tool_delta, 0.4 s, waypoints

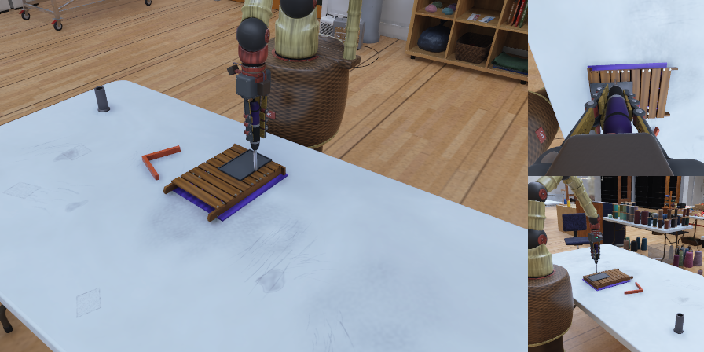R -26 645 1134, 1 100 -3, -65 -2 -76, 29. Base. Camera 828, 0 58 82, 100 0 0

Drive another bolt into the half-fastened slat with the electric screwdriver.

R429557495500500500471 B500500500
